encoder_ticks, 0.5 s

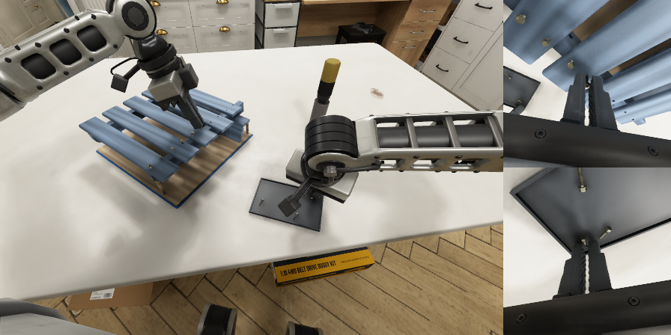R joints 86 25 -101 115 -117 88 -66, 405 -69 20, 32 -11 -94, 35 94 1, 6. L joints 74 51 -64 97 91 -90 -32, 479 211 115, 7 -29 -96, 97 26 -1, 6. Torso joints 297. Base. Head 11 49. Camera 116 15 407, 65 13 -75, 19 -98 0
3029,2329,900,3359,715,3051,1297,6,2891,2632,1323,3151,3080,1022,1689,6,297,0,0,2048,2174,2604

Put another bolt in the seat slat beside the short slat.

3026,2330,897,3356,713,3045,1290,4,2888,2630,1320,3149,3077,1023,1689,0,296,0,0,2048,2174,2604
